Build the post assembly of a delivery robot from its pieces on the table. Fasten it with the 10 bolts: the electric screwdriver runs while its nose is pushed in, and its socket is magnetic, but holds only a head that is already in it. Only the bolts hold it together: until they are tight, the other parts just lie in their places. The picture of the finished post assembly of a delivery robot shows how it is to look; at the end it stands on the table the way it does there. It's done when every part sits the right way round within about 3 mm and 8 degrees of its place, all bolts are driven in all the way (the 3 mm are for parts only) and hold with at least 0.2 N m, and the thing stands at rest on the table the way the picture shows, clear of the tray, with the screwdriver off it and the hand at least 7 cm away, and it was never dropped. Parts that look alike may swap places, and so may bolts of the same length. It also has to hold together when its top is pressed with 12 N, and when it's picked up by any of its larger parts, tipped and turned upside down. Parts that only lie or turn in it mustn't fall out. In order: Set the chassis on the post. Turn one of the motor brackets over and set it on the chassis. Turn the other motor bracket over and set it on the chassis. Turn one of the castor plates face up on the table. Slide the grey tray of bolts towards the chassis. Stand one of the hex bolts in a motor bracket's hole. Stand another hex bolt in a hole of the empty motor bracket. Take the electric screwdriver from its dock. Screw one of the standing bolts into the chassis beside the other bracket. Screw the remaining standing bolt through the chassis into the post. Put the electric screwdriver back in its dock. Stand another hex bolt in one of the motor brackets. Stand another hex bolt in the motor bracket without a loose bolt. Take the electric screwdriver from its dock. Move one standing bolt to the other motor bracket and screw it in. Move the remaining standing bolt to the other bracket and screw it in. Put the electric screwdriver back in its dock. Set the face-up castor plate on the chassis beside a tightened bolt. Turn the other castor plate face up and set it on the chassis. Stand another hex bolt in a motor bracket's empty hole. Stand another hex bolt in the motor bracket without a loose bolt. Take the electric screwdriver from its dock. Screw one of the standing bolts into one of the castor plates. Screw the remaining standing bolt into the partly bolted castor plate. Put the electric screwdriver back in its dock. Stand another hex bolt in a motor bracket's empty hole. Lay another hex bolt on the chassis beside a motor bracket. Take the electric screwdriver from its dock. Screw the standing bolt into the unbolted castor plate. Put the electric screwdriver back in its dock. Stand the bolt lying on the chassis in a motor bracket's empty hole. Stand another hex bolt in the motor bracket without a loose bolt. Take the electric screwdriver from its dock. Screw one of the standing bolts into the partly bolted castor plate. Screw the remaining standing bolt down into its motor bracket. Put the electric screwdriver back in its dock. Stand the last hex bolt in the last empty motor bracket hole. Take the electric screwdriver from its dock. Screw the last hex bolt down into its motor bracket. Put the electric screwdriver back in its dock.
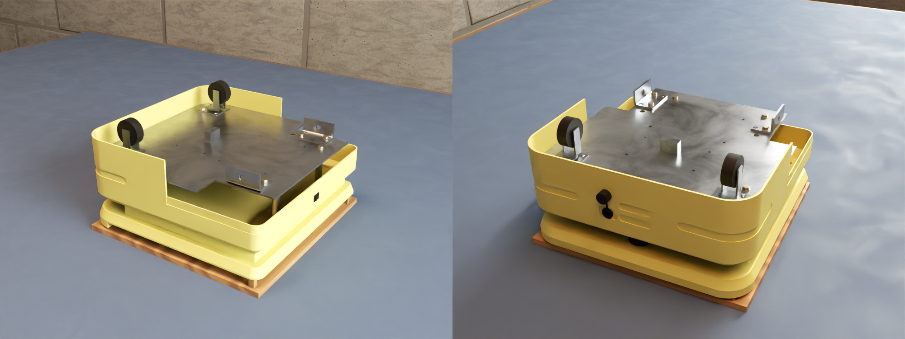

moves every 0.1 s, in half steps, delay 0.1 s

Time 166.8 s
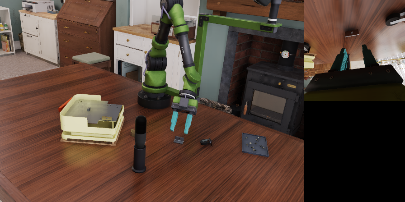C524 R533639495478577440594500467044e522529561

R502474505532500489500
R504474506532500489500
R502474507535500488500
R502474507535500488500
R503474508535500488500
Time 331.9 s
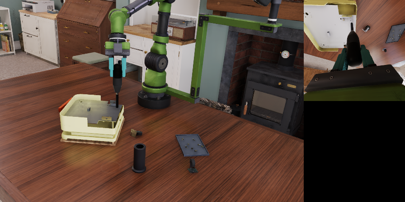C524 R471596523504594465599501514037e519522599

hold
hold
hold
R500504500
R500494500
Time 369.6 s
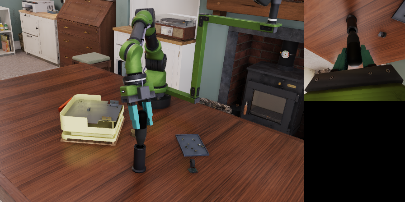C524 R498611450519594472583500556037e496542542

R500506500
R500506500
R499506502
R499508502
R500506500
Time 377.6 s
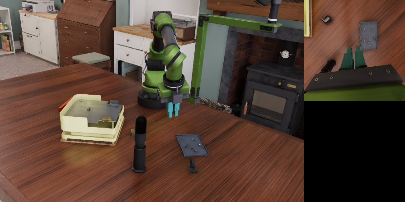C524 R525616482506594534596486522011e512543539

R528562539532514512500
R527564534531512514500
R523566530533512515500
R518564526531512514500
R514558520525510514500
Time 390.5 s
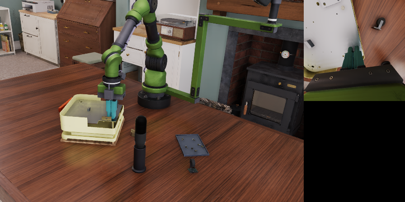C524 R468630502500600497599500484006e497529561

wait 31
R500500500500500500514
R500500500500500500504
R500488500
R500464500
R519456501503502499500
R556470498510504497500
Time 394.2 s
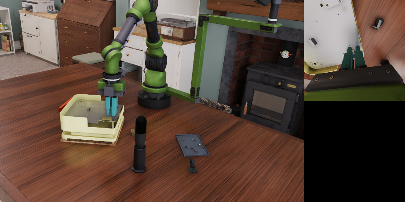C524 R468626502500600497599500484010e497528563

R589490496514506497500
R605504496515508495500
R609512495515508495500
R611516496517506496504
R611516496517506496500
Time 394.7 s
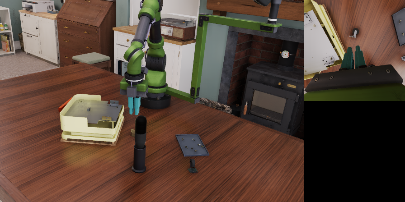C524 R493625501503600509598499478010e503528562

R608518497515508495500
R609518495515508495500
R609520495517508496504
R605522496517506496497
R593522498514506497500
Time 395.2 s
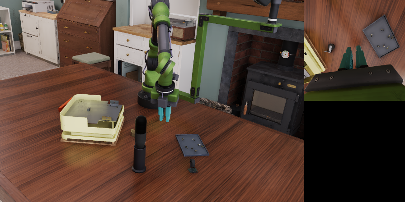C524 R522630500507597524596500471014e510532553

R576518497510506497500
R555516498508504497500
R533512498505502498500
R515506499
hold
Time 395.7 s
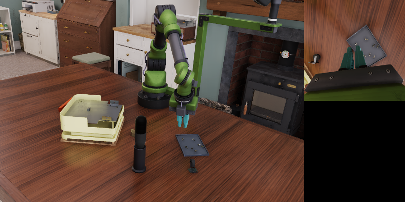C524 R537634499510595531595500468011e516538545

hold
hold
Re490500498
hold
hold
R500500500
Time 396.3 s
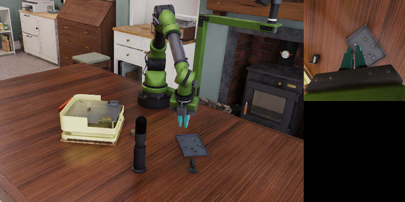C524 R537634499510595531595500468011e514538545

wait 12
R501506503
R505524510
R507542520
R508554523
R507554520
R505544515
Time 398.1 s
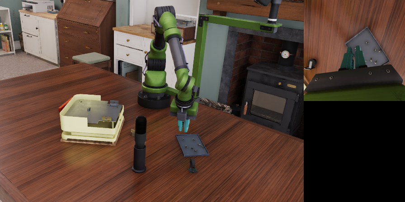C524 R538642502510595531595500468011e515539543

R503530508
R501514503
hold
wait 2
R500500500
R500504500
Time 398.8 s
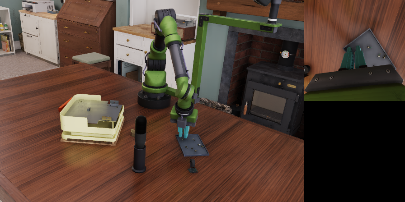C524 R539648504510595531595500468011e516541541

R500506500
R500508500
R500506500
R500506500
R500506500
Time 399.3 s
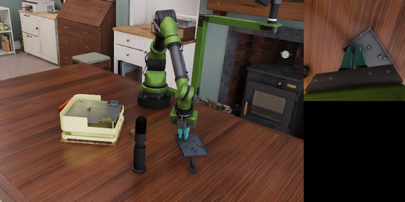C524 R539650504510595531595500468011e516542540

R500506500
R500506500
R500506500
R500500500
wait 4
R500500500500500500489
hold
hold
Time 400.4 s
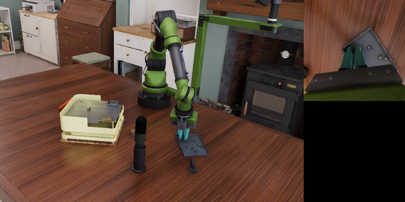C524 R539651504510595531595500468011e516542540

hold
hold
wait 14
R498494499
R494474498503498499500
R482454495509498499500
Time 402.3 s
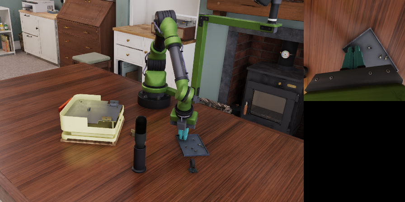C524 R539650504510595531595500468006e516542540

R453446488517494500500
R422450485522492498500
R406456487527492497500
R400460491527492496500
R399462501527490496500
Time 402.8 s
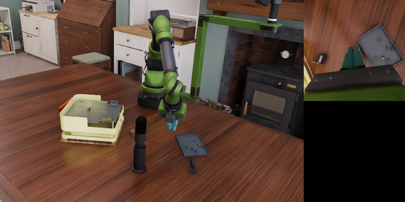C524 R525638502510589545596503473006e509543539

R397464512527490496500
R397468522529492496500
R399470529529492496500
R402470542527492496500
R406472549527492496500
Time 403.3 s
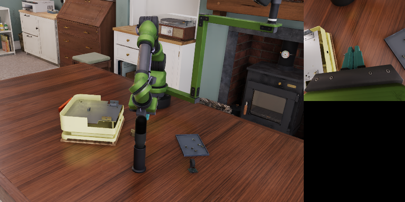C524 R498628505509574567598504481006e499548535

R411474558528492494500
R415476566528492494500
R419478571528492494500
R424480574526494493500
R435490569524494494500
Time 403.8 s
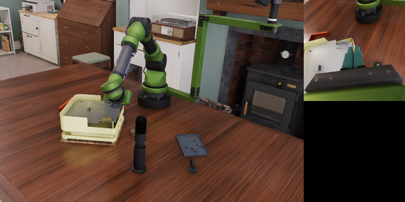C524 R474621521508555583599502489006e491549536

R449500560521496495500
R472516534
R491526512504498500500
R500520500
hold
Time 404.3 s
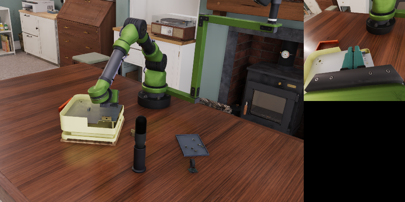C524 R464624534507542591600500492006e487551536

hold
hold
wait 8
R498502499
R498506499
R498508499
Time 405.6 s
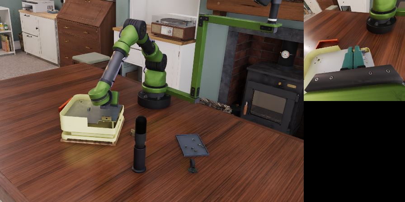C524 R464624533507542590600500492006e487551536

R500510500
R500510500
R501508498
R499506497
R499506497
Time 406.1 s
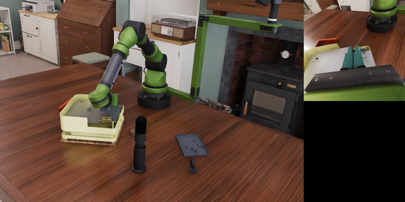C524 R463626533507542591600500492006e486553535

R501506498
hold
R500500500
hold
hold
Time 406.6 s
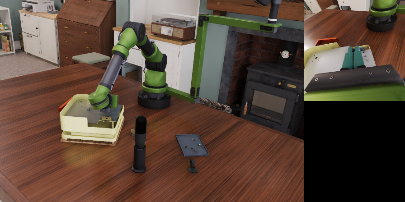C524 R464627533507542591600500492006e486554535

hold
hold
hold
hold
hold
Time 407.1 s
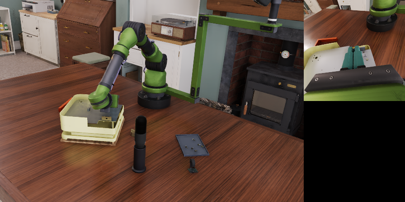C524 R464627533507542591600500492006e486553535

hold
hold
hold
hold
hold
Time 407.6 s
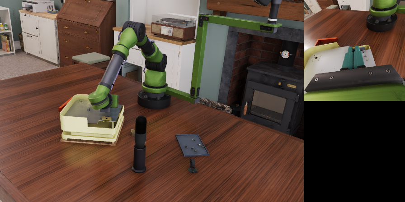C524 R464627533507542591600500492006e486553535

hold
hold
hold
hold
hold
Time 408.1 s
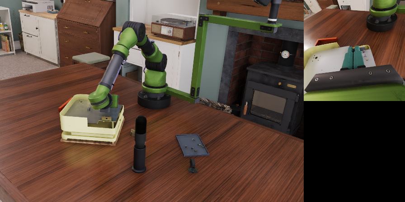C524 R464627533507542591600500492006e486553535

hold
hold
hold
hold
hold
